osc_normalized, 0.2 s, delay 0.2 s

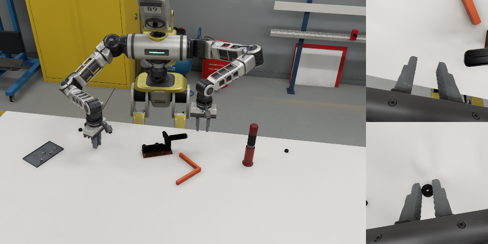R 469 -246 32, -3 -5 -100, 93 -37 -1, 18. L 429 227 112, 0 0 -100, -9 -100 0, 32. Base. Camera 1684 150 1055, -81 -1 -59, -3 100 2

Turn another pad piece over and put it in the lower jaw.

[0.005, 0.011, -0.018, -0.245, 0.103, -0.002, 0.84, 0.000, 0.000, 0.000, 0.000, 0.000, 0.000, 0.42, 0.000, 0.000, 0.000]
